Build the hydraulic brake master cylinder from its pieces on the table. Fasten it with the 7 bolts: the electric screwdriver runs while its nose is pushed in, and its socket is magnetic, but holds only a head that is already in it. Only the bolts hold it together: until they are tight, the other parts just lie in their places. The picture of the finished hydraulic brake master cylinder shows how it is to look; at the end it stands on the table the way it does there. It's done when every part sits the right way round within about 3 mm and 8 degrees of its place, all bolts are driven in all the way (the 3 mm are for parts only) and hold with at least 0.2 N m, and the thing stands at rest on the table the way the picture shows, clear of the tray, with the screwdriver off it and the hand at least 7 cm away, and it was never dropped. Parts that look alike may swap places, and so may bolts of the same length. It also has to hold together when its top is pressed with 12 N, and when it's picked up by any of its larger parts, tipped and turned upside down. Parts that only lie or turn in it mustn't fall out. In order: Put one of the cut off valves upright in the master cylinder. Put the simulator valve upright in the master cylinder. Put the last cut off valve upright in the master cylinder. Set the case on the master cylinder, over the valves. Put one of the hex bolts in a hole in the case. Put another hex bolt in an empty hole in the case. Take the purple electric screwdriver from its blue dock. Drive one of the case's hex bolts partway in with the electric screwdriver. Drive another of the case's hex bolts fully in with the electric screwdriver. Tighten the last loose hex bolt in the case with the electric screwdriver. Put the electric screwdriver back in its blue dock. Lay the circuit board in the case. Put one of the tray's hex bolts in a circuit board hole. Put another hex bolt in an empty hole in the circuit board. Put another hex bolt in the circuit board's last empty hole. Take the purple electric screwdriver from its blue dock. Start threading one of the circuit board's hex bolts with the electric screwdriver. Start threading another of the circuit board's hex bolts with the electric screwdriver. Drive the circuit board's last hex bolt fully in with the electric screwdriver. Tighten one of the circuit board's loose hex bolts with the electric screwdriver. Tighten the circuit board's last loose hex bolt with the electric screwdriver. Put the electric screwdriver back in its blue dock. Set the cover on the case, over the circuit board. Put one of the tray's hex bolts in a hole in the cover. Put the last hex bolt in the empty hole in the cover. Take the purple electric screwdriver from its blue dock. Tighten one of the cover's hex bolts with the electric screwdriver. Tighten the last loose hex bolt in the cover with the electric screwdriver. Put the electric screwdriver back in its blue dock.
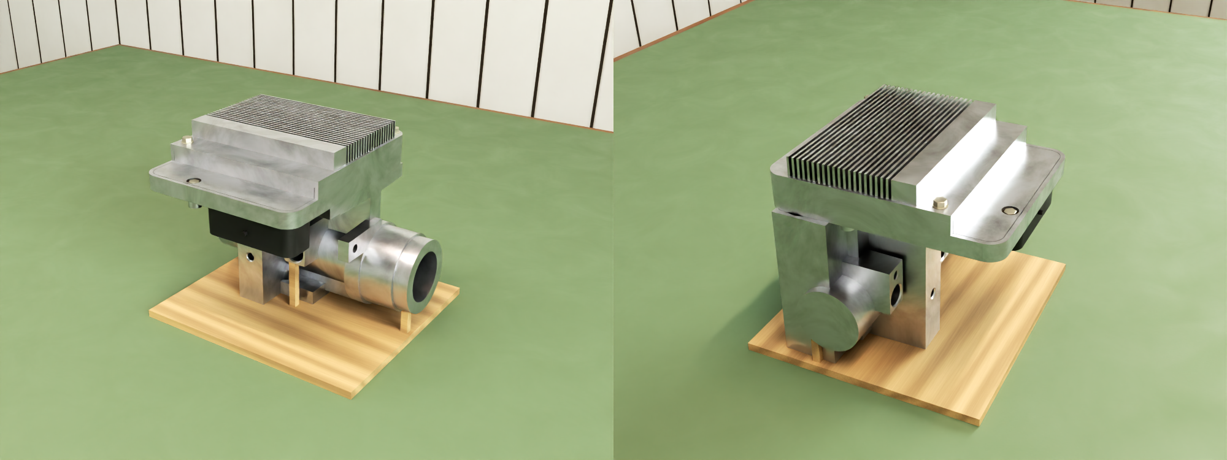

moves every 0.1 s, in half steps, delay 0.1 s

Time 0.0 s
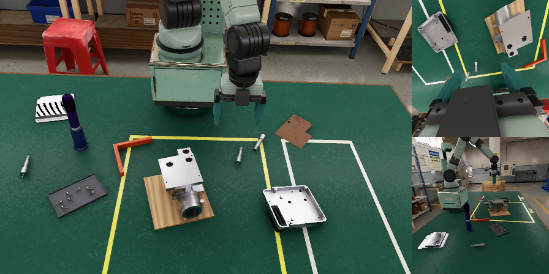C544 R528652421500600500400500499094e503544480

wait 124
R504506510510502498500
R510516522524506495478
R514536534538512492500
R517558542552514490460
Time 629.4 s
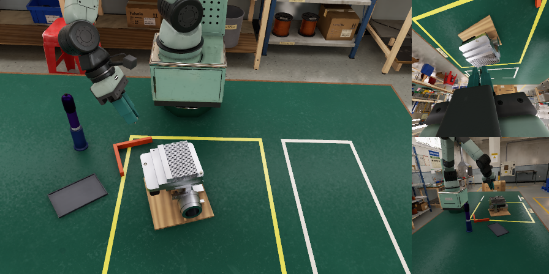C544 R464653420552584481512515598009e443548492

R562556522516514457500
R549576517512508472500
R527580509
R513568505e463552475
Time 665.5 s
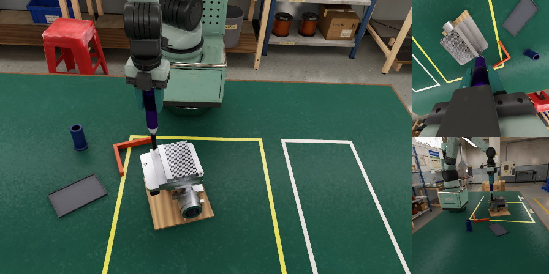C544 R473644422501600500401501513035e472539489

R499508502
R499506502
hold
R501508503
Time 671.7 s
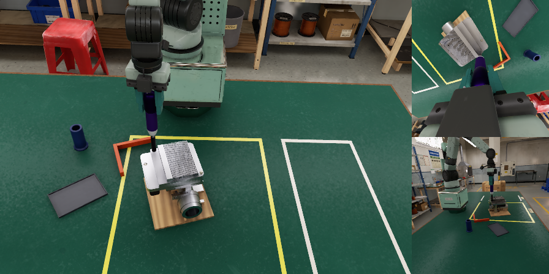C544 R473646422500600500401500513035e472539489

R517468490
R542476479
R567484465
R580490456
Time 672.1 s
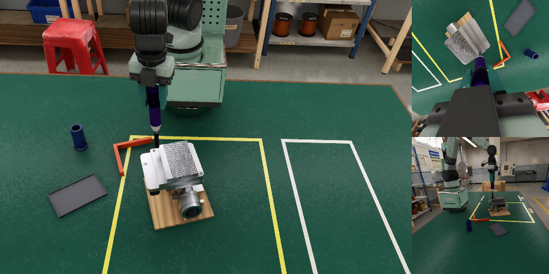C544 R477640420499600500401499513035e474539489

R585492449
R585496447
R584500446
R569506455
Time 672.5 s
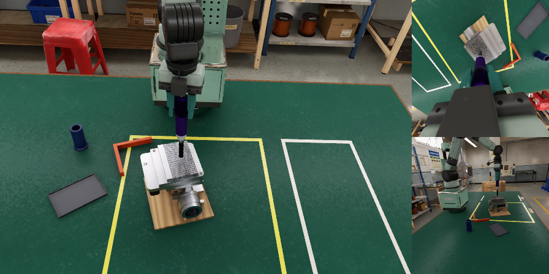C544 R495639410499600501401499513035e478543480

R553510466
R529514482
R511516494
R500510500
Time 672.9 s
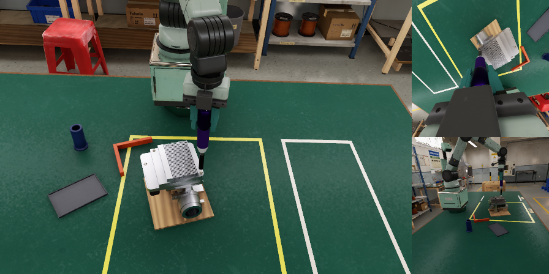C544 R507641402499600501401499513035e482547471

hold
hold
hold
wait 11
Re492502499
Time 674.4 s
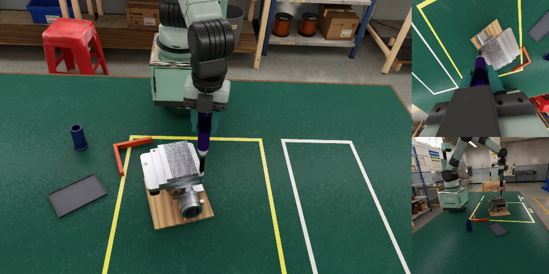C544 R507643402499600500401499513035e482548471

R497500497
R495502496
R500506500
R499506502
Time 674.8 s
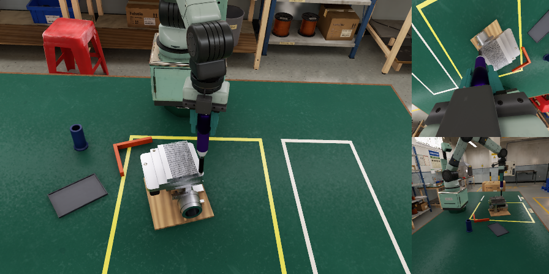C544 R507643402499600500401499513035e481548470

R499506502
R499508502
hold
R501508503
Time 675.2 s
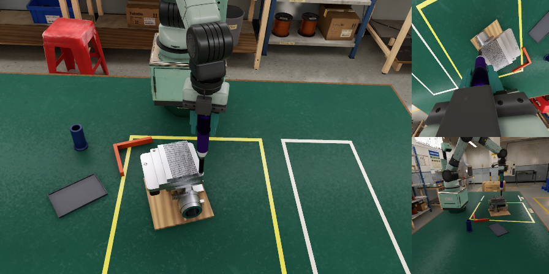C544 R507644402500600500401500513035e481548470

hold
R499510502
R499508502
R499508502
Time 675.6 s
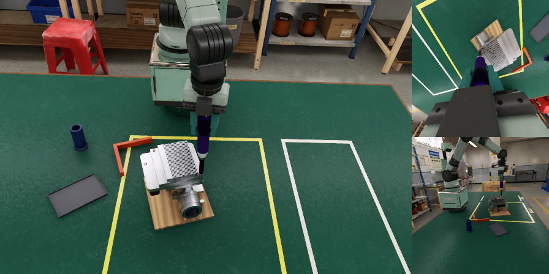C544 R507645402500600500401500513035e481548470

R499508502
hold
hold
R499508502
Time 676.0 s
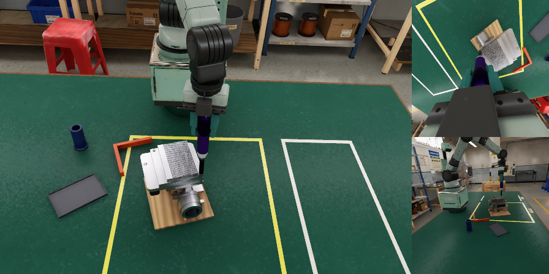C544 R507645402500600500401500513035e481549470

hold
hold
hold
hold
